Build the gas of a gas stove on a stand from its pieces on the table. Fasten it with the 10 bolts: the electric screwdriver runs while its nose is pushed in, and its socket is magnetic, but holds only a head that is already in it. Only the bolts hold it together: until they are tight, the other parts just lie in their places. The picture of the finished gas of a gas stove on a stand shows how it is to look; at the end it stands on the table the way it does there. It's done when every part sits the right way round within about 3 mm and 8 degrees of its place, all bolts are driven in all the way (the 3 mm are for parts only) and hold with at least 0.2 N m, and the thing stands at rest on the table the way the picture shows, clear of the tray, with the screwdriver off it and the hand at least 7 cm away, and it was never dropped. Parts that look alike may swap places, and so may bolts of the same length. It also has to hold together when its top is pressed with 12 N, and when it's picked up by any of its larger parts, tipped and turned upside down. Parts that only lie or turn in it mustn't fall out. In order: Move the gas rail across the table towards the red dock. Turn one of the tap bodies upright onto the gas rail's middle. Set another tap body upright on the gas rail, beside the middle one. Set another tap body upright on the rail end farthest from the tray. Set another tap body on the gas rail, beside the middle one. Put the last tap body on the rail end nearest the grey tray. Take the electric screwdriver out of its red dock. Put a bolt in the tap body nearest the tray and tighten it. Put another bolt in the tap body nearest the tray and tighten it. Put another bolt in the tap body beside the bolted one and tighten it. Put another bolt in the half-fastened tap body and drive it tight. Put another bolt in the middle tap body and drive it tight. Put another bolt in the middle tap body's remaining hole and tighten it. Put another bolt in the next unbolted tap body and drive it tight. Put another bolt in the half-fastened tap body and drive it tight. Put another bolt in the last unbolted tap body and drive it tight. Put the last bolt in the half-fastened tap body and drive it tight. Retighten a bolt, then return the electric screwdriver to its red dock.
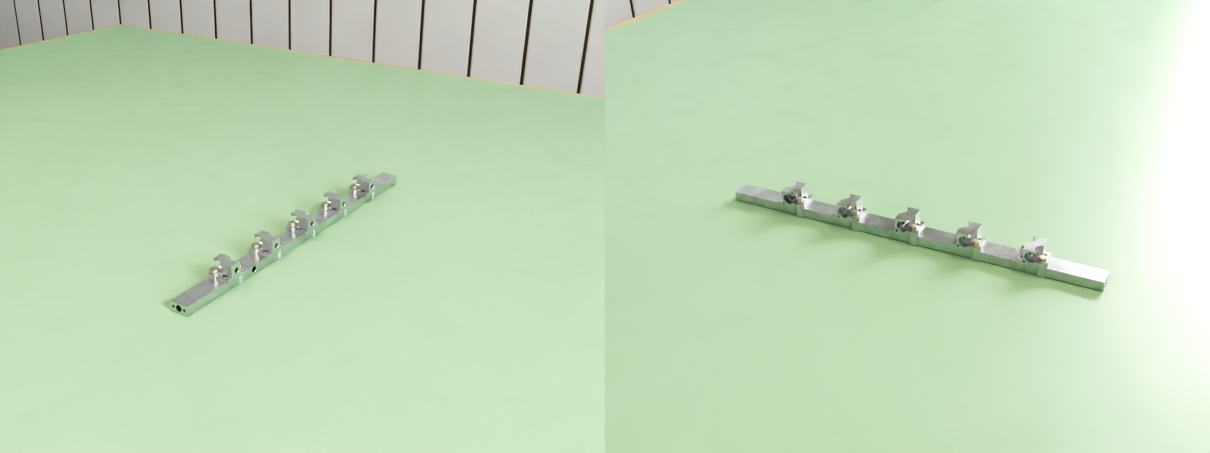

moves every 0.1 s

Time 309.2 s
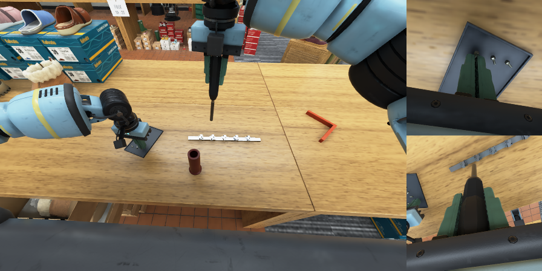C553 R509555339499600499597501478028e569520294 L439619327501600500401501516002e380546280

L504472500500483487500
L510473501500478482500
L517478503498476481500
L524485504496477481500
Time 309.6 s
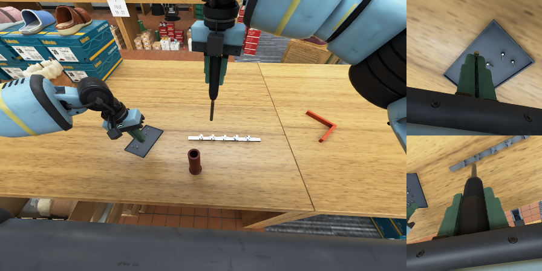C553 R509555339499600499597501478028e569520294 L444608327524597503404524486002e374544274

L528491505494477481500
L531495505493478480500e500506500
L533496506492479480500
L535497506490479480500
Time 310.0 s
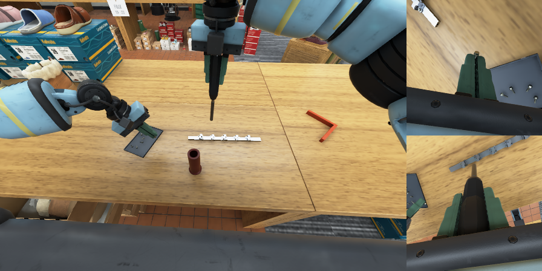C553 R509555339499600499597501478028e569519294 L457604329550586506425546452002e374546274

L537498506488480480500
L537499507487481479500
L537499507486482479500
L536499507485483479500
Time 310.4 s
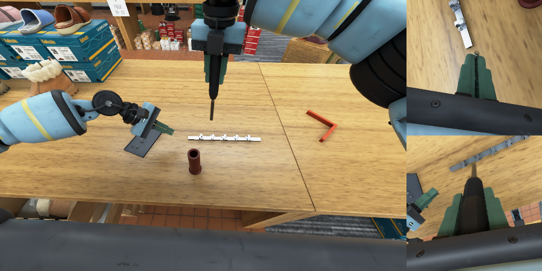C553 R509554339499600499597501478028e569519294 L473603333572569508459552425002e378554276

L536498507484485479500
L535498507483487479500
L536498507482488479500e517524506
L536498507481489479500
